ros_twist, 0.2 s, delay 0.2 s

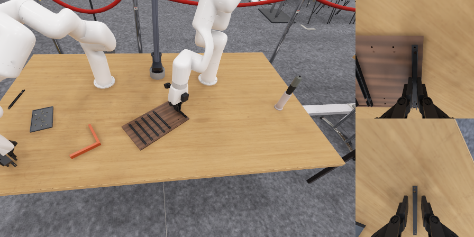R 581 -635 795, 0 0 -100, 78 -62 0, 26. L 329 97 798, 0 -1 -100, -56 83 -1, 9. Camera 1005 -18 1514, -63 11 -77, 11 99 6

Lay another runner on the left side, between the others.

right_twist: {linear: {x: -0.004, y: 0.004, z: -0.015}, angular: {x: 0.00, y: 0.00, z: 0.00}}
right_gripper: {position: 0.026}
left_twist: {linear: {x: 0.000, y: 0.005, z: -0.008}, angular: {x: 0.00, y: 0.00, z: 0.00}}
left_gripper: {position: 0.000}
